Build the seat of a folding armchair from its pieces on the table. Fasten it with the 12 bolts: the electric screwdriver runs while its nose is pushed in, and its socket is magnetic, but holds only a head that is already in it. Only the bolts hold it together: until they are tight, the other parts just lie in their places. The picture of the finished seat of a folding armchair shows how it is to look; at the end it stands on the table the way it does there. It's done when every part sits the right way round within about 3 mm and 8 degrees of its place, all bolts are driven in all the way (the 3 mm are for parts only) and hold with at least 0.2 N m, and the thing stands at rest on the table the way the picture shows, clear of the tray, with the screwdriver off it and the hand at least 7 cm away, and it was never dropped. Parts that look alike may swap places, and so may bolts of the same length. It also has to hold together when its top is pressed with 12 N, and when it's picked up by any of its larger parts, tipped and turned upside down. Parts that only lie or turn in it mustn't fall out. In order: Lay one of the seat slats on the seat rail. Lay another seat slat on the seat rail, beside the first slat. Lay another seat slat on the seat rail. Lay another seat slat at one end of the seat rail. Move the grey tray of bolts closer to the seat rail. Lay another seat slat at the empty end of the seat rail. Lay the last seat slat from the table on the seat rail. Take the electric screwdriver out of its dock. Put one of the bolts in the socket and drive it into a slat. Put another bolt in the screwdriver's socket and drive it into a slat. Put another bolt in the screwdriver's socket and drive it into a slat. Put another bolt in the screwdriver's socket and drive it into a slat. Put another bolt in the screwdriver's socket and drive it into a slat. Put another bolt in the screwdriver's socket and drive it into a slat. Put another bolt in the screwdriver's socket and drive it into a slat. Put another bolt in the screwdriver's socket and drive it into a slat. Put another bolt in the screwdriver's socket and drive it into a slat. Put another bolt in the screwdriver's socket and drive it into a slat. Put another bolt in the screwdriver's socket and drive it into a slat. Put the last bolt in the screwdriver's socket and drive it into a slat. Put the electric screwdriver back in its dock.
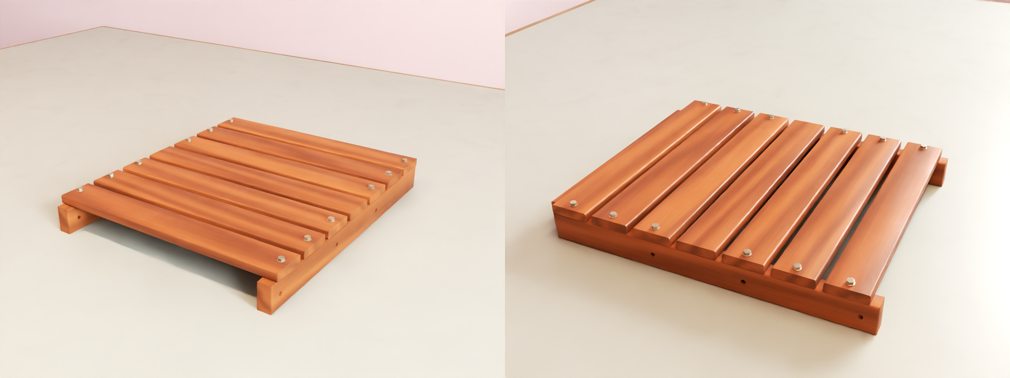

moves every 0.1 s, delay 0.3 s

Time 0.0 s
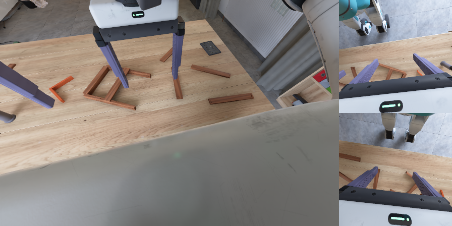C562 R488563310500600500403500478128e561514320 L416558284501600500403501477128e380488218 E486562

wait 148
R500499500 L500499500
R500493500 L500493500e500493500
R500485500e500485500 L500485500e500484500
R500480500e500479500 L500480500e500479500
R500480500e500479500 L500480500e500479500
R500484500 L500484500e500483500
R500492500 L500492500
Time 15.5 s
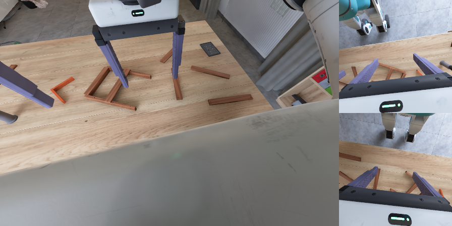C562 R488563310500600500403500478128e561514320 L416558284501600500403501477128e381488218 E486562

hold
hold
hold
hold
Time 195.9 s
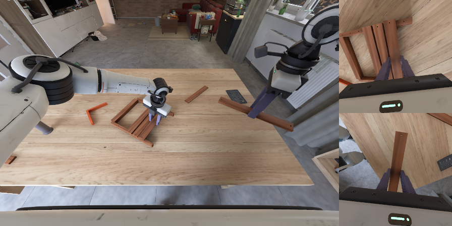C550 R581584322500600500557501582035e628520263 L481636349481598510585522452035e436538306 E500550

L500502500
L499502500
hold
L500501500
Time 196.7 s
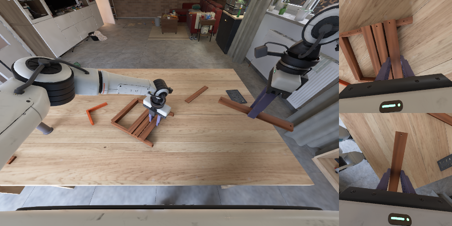C550 R581584322500600500557501582035e628520263 L481638349481598510585522452035e436539306 E500550

hold
hold
hold
hold
L500499500
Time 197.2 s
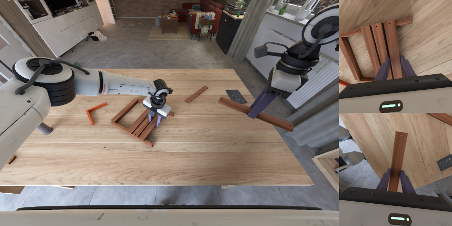C550 R581584322500600500557501582035e628520263 L481638349481598510585522452040e436539306 E500550

L499498500
hold
L498499501
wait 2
L500499500
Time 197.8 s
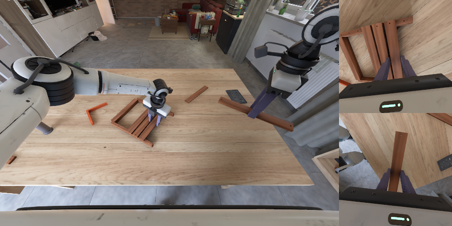C550 R581584322500600500557501582035e628520263 L481638349481598510585522452040e436539306 E500550

L501499499
hold
hold
hold
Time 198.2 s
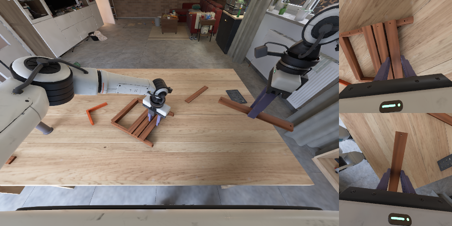C550 R581584322500600500557501582035e628520263 L480637349481598510585522452040e435538306 E500550

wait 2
L500498500
L500492499499500499500
L500485498498500497507
L499479496496500492500
L498476495493500488510
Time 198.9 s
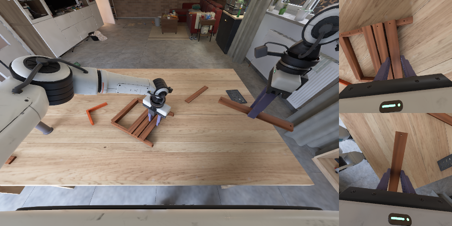C550 R581584322500600500557501582035e628520263 L480636349481598510585521452040e435538306 E500550

L497480496493500488500
L498487497495500491500
hold
L500499500
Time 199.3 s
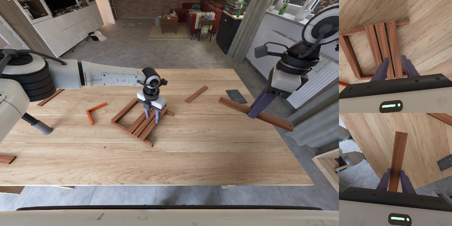C550 R581584322499600500557501582035e629520263 L480627347494600503587506451050e427534305 E500550

hold
L500500500
hold
hold
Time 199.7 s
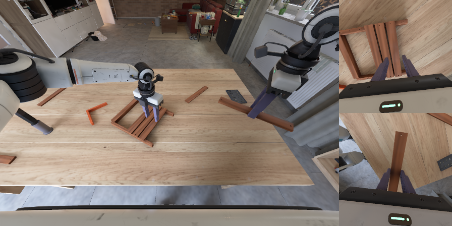C550 R581584322500600500557501582035e628520263 L479625347500600500587500451050e422534304 E500550

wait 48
R496501499498500502500 L499496499
R488503497494501507500 L497489498
R478505495488503512500 L489482496
R468508493482505518500e490504518 L476478491
R461507493478507523500 L467476486
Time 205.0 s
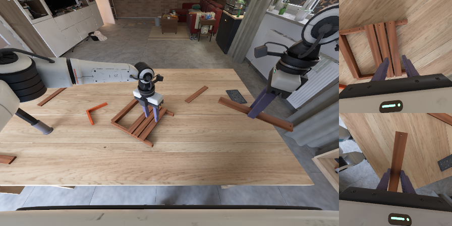C550 R580584321498600498557502582035e628520263 L479624347500600500587500451050e422534304 E500550

R459503495477508525500 L462476483
R459498498478508526500 L461475482
R460493502479508527500 L460475482
R461489506480509528500 L458475482
